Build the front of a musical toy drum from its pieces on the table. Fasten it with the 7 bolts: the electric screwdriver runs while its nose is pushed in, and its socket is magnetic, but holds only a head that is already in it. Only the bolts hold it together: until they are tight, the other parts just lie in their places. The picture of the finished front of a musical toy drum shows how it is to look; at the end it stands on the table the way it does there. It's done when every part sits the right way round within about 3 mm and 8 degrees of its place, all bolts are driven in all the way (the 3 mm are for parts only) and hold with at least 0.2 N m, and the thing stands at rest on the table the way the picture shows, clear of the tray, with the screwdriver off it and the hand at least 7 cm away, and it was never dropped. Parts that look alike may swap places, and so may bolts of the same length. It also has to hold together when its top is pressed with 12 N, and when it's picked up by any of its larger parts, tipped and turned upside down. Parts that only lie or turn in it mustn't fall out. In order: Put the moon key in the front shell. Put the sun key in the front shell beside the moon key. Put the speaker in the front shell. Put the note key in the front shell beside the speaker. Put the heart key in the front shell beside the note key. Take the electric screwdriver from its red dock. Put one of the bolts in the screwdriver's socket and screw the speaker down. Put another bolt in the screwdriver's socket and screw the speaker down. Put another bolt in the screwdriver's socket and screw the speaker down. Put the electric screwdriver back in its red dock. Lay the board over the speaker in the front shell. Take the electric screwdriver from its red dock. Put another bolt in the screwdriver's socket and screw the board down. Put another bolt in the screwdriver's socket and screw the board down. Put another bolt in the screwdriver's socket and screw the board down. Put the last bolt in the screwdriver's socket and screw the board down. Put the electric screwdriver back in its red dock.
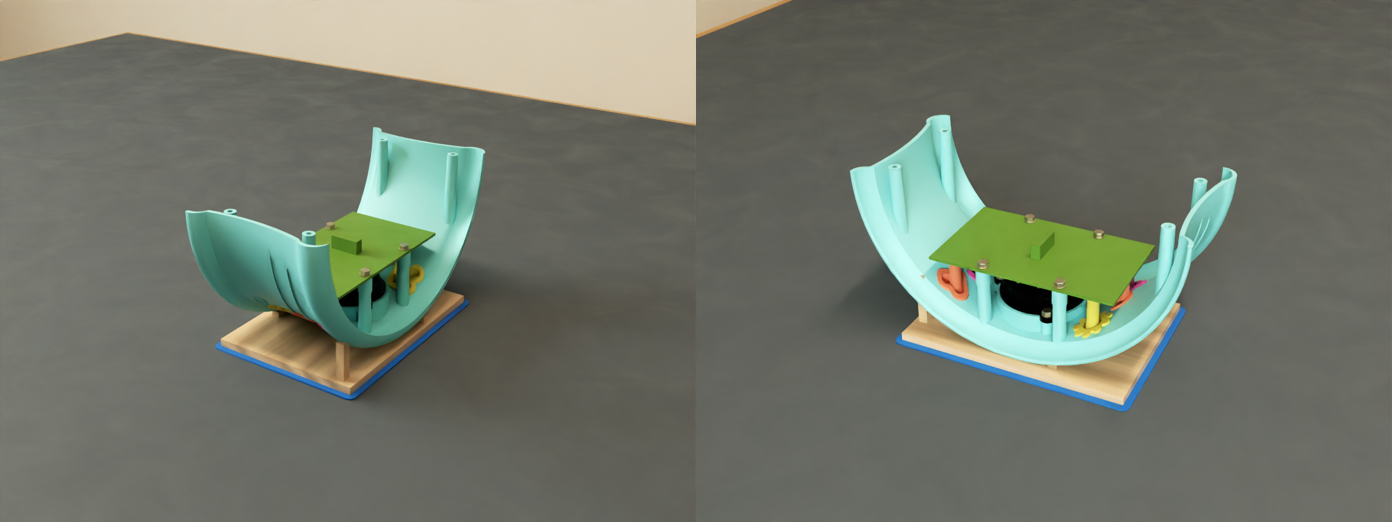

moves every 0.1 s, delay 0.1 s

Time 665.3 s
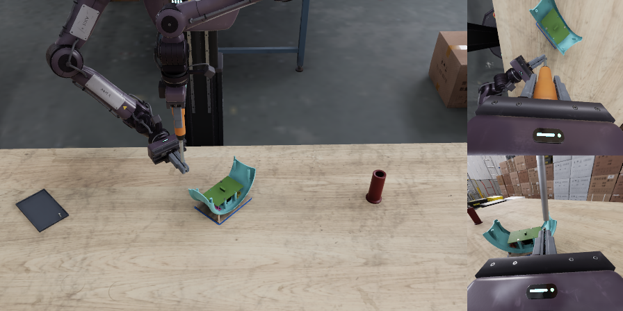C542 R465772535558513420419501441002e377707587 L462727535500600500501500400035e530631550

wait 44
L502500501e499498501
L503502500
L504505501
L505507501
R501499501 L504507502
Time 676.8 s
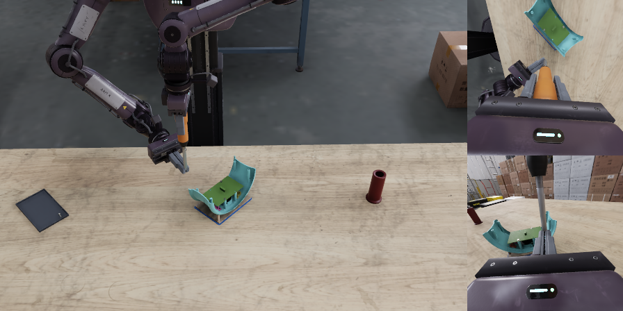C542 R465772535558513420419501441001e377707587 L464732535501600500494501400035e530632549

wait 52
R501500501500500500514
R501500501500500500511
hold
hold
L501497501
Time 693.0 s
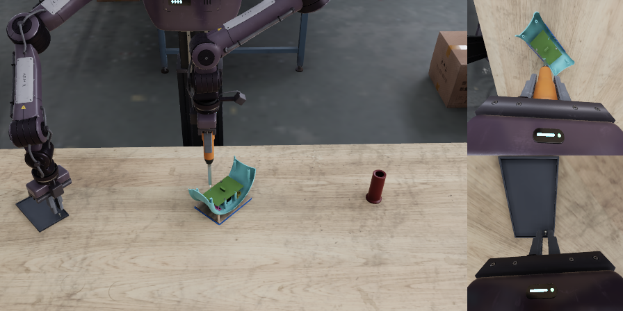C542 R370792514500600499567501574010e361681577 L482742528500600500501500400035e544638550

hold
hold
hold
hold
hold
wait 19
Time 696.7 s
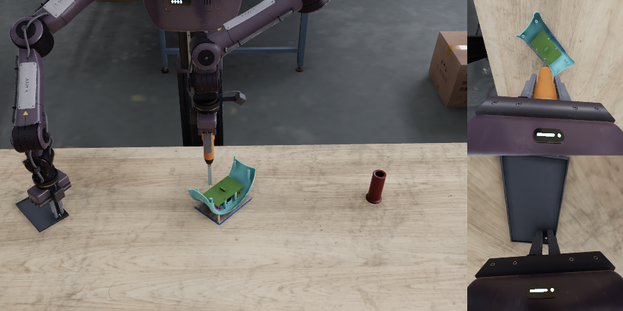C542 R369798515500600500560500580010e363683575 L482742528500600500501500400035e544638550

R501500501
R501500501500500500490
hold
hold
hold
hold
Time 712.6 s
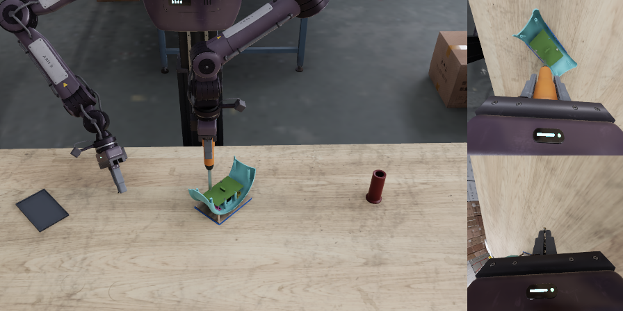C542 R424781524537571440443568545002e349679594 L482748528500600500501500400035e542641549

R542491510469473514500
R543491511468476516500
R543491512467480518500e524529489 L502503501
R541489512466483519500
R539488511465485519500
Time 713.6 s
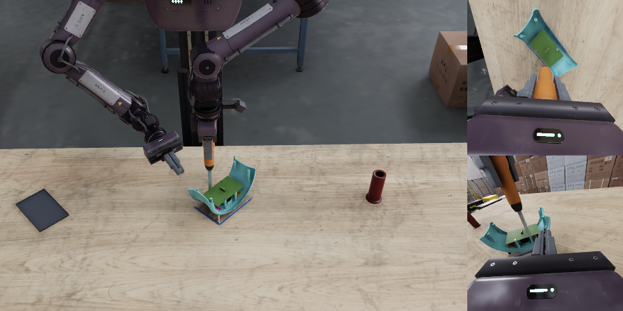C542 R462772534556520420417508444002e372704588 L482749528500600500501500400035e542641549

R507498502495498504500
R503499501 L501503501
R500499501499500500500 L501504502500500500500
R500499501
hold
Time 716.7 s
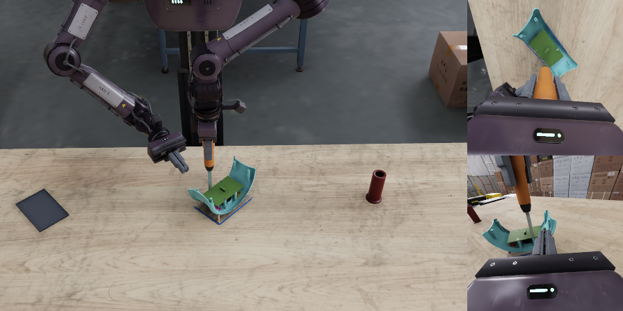C542 R464771535558516420419500442002e375706586 L482749528500600500501500400035e542641549

L501488502500495500500
L501483503500493500500
L500486502
hold
hold
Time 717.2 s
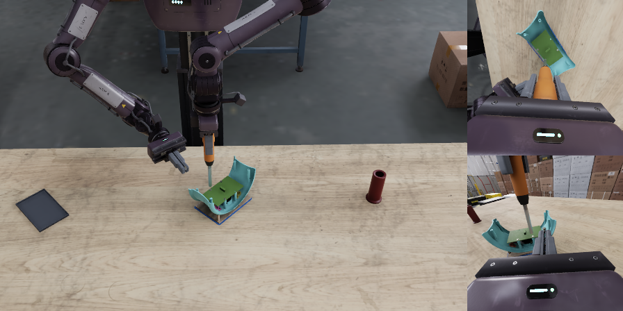C542 R464771534558516420419500442002e375706586 L482744528500600500508500400035e544639550

hold
hold
L501499501
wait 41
L500496501500501500500
L500492500500502500500
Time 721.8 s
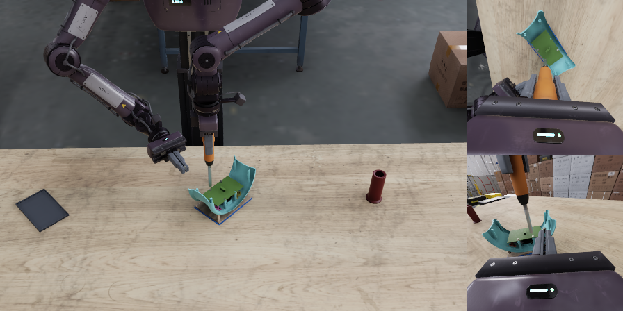C542 R464772534558516420419501442002e375706586 L482744528500600500508500400035e544639550

L498486501500504500500
L492480503500505500500
L483475507500504500500
L476471510e482485500
L472469511
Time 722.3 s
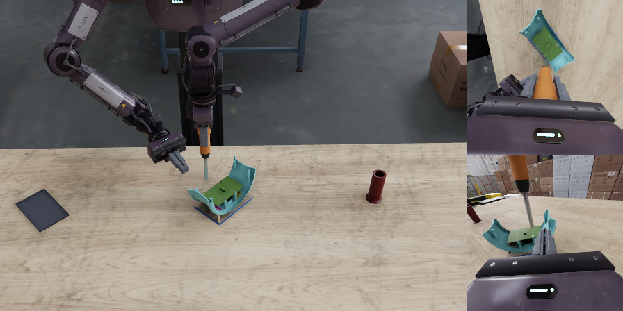C542 R464772534558516420419500442002e375706586 L477735530500600500501500400035e540633550

L471470512
L475478511
L481489507
L488499505
L495504503
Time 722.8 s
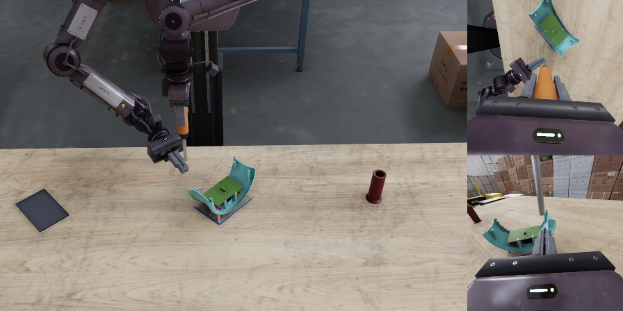C542 R464772535558516420419501442002e375706586 L463724534500600500501500400035e530630550

L500505501
hold
hold
hold
hold
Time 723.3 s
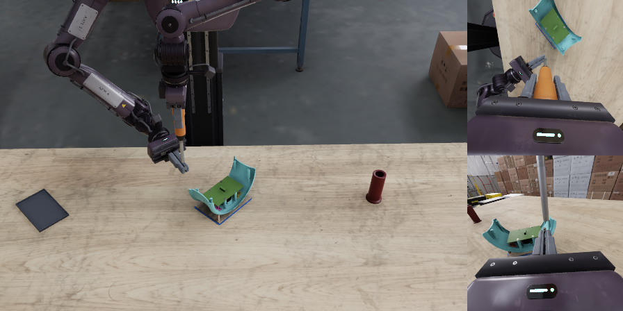C542 R464772534558516420419501442002e375706586 L462726534500600500501500400035e530631550

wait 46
L501499501
L502501501
L503503501
L504506502
L504507502
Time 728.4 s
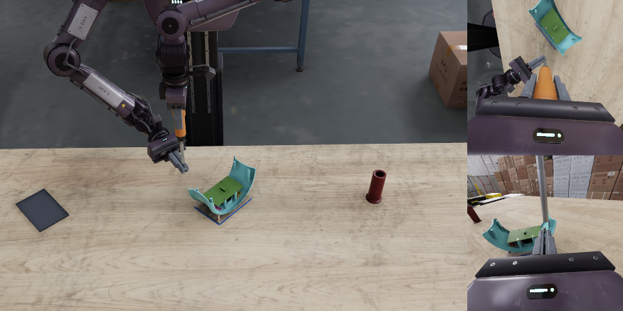C542 R464772534558516420419501442002e375706586 L463727534500600500501500400035e530631549

L503505501
L502502501
L501501501
L501501501
L501500500
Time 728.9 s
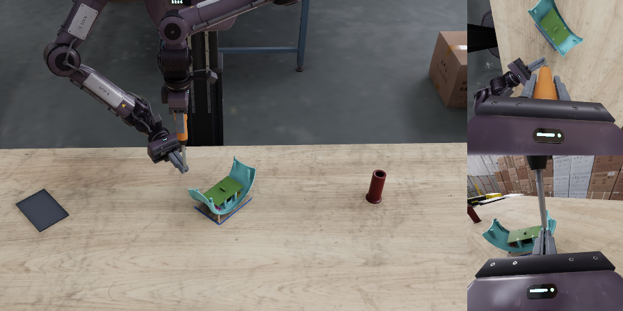C542 R464772534558516420419501442002e375706586 L463731534500600500501500400035e531633549

L502499500
L503499502
L502499504
L500499504
L499499503500502500500e495497500
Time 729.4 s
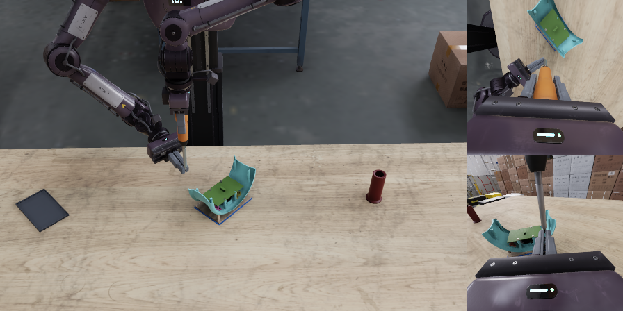C542 R464772534558517420419501442002e375706586 L464731535500600500501500400035e531633549

L498499501500507500500
L498499500501515500500
L500499500501524501500
L502499500500530501500
L503499501500534501500
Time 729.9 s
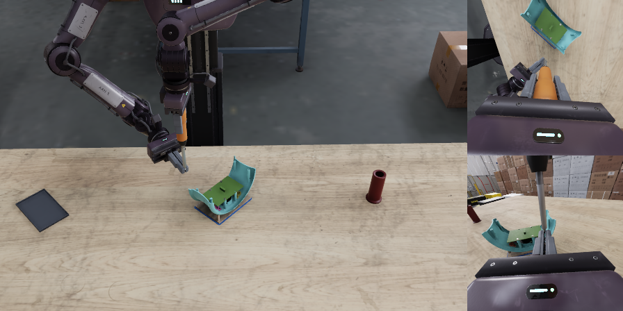C542 R464772534557516420419501442002e375706586 L463731534501600501473501404035e529630549

L502499502500536501500e496489504
L501498503500536501500
L500498503500536500500
L500498501500534500500
L500498500500524500500
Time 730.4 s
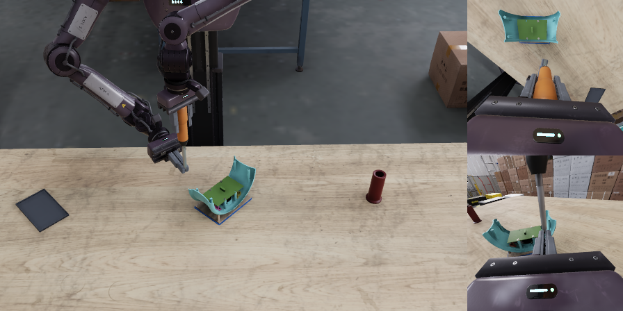C542 R464771535558516420419501442001e375706586 L463731535501600500419501442035e526625551

L501499499500504501500
L502499500500485501500e502503499
L502498500500472501500
L501498501499466500500
L501499502499464500500
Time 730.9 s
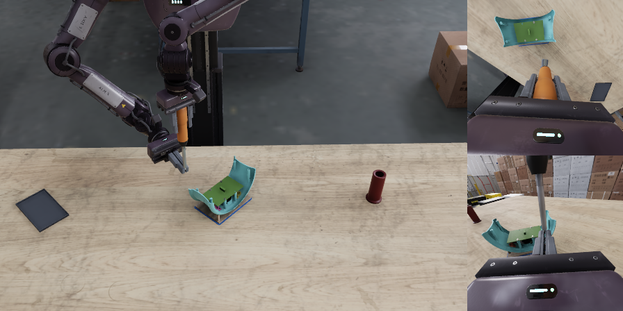C542 R464771534558516420419501442001e375706586 L464731534500600501429501430035e528627551

L500499502499463500500
L500499501499463501500e503510497
L500499501500467501500
L501499501500474501500
L501500502499483501500
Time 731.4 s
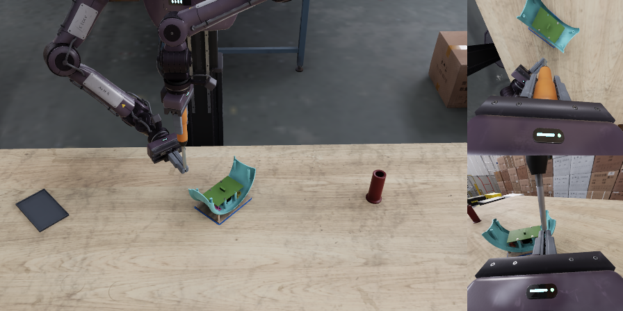C542 R464772534558516420419501442002e375706586 L463732534500600501486501401035e530632549

L500500502499494500500
L500500501500501500500
hold
R501498501
hold
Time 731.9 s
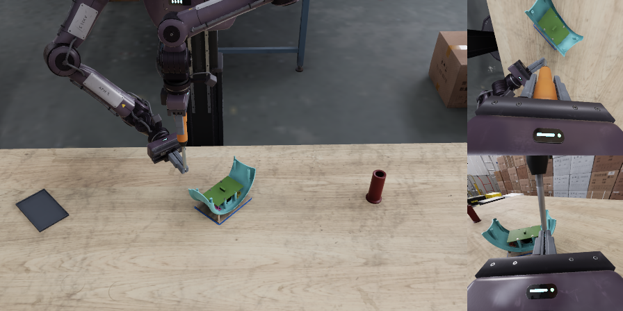C542 R464772535558517420419501442001e375706586 L463732534501600501495501400035e530633549

hold
hold
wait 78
R501500501500500500514
R501500501500500500511
hold
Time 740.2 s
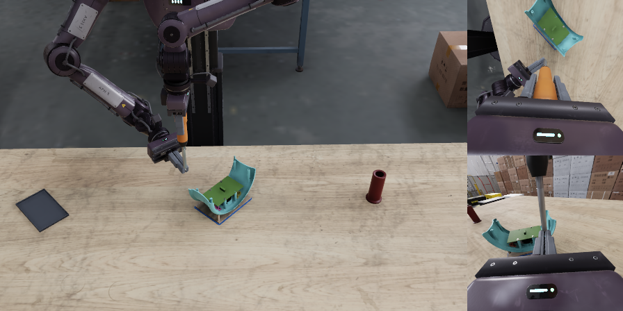C542 R464772534558516420419501442001e375706586 L463732534501600501495501400035e530633549

R501499501
hold
hold
L501497501
L501493501
R500499502 L503489501
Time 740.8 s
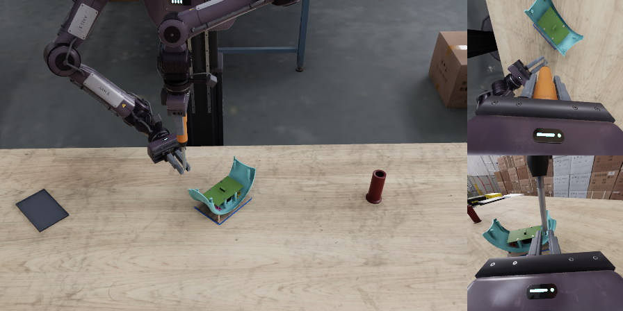C542 R464772534558516420419501442012e375706586 L463732534500600500495500400035e530633549

R498498506 L511489500
R493498511501500501505 L522493497500499500500
R485498514505500504500 L534500494500498500500e527497505
R476499513510500507509 L541506492500498500500
R467502505519500514500e458459503 L544510492500498500500
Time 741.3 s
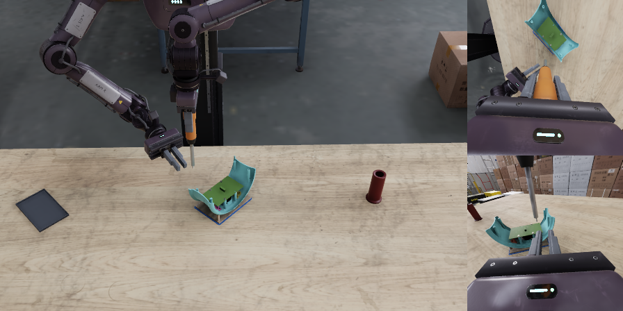C542 R460771538557521421419501442017e371703587 L472729533500600500496500400035e538631550

R461504499526499519506 L544511492500498500500
R462502499527499519500 L539510493500498500500
R466500501526500518500 L534508494500498500500
R468499501524500518506e484457496 L528508496e516502506
R468500501523499517500 L520509498
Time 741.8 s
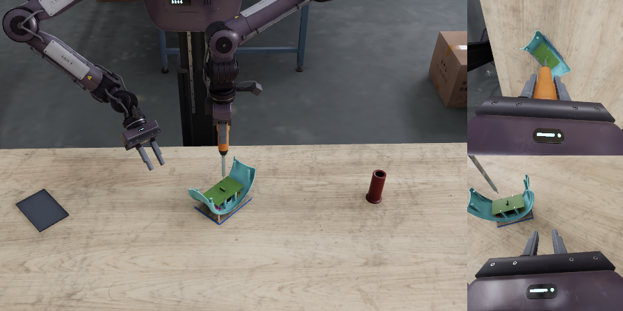C542 R440772540542571443419501442033e349674589 L495736527500600501500501400035e557633555

R467500500523500517504 L514510498499499500500
R466499500523500517500 L509510499
R464497499524500518500e515485469 L504508501
R466497499523501517500 L501505501
R472496499520501515500
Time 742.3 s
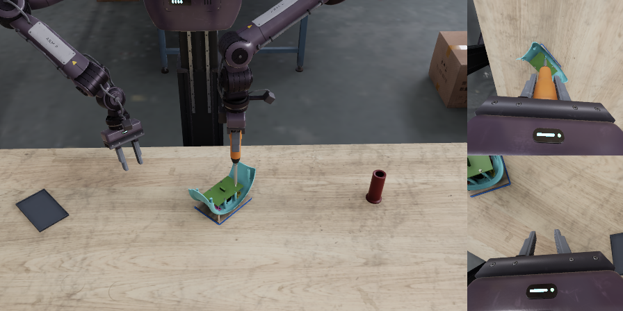C542 R421772540515597480419501441037e352664579 L500742527500600500501500400035e559636556

R481497501515500512503
R488497501510500508500
R494498501506500504500 L500498502500500500500
hold
hold
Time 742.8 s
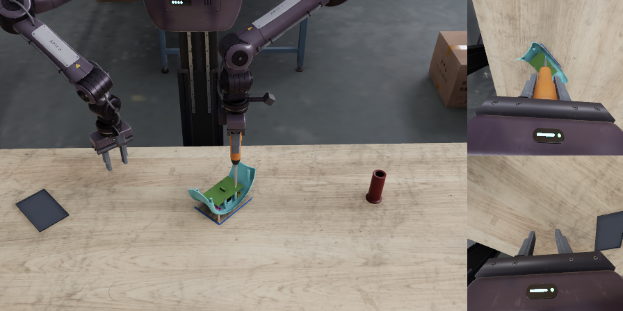C542 R413771540500600501419501442040e358663572 L500742526500600500501500400035e559636556

hold
hold
hold
hold
hold
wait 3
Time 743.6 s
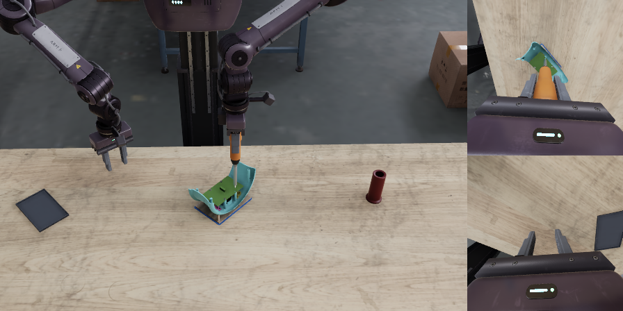C542 R413771540500600501419501442040e358663572 L500742526500600500501500400035e559636556

hold
hold
hold
hold
hold
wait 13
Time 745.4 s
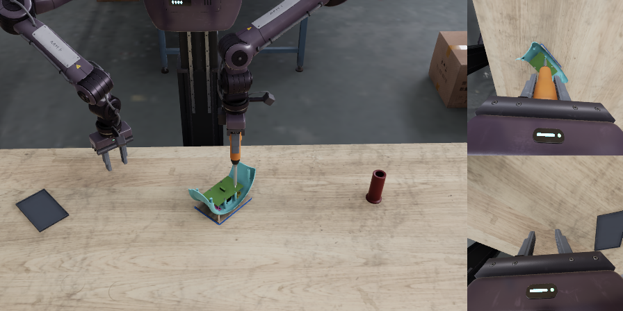C542 R413771540500600501419501442040e358663572 L500742526500600500501500400035e559636556

hold
hold
hold
hold
hold
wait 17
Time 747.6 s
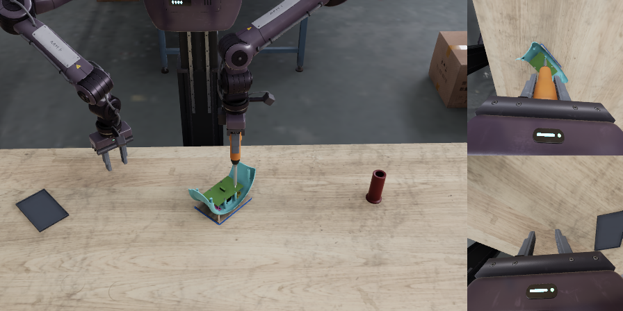C542 R413771540500600501419501442040e358663572 L500742526500600500501500400035e559636556

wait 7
L501500502
L501504502
L500507502
L500506501
L501504501
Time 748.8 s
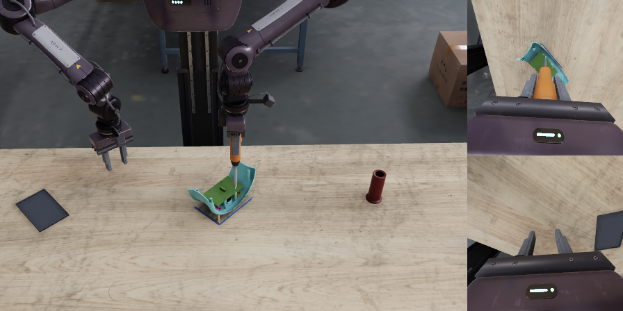C542 R413771540500600501419501442040e358663572 L500744527500600500501500400035e558638555

L500502501
L500501501
L500501501
hold
L501499502
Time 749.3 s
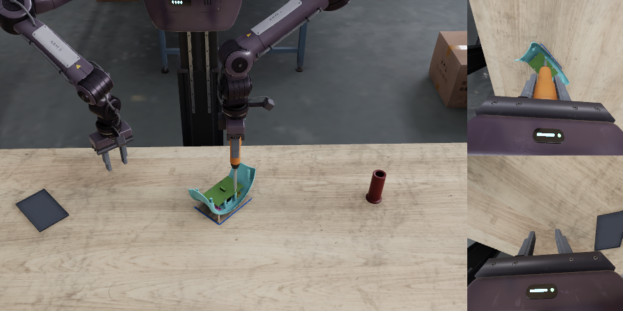C542 R413771540500600501419501441040e358663572 L500746526500600500501500400035e558638555

hold
hold
hold
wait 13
L500499501
L500500501
